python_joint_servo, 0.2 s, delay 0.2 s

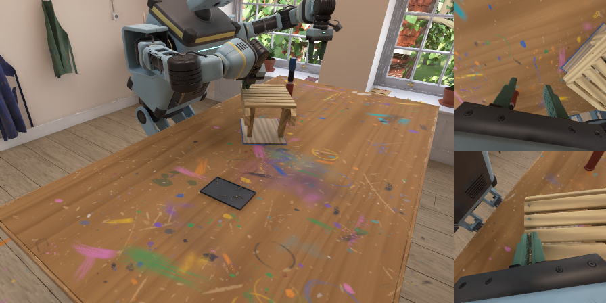R joints 120 28 -86 112 -58 70 124, 348 9 191, -44 44 -78, 70 71 0, 6. L joints 141 53 -92 94 104 -103 13, 520 320 281, 0 -1 -100, -49 -87 0, 52. Torso joints 362. Base. Camera 974 -1011 563, -50 71 -50, 81 58 2
right.servo_j([2.088, 0.497, -1.496, 1.963, -1.008, 1.230, 2.166])
right.gripper.move(0.006)
left.servo_j([2.462, 0.928, -1.610, 1.643, 1.814, -1.802, 0.226])
left.gripper.move(0.052)
torso.move(0.362)
base.move(0.000, 0.000, 0.000)

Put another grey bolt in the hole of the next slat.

right.servo_j([2.084, 0.499, -1.499, 1.965, -1.014, 1.225, 2.165])
right.gripper.move(0.000)
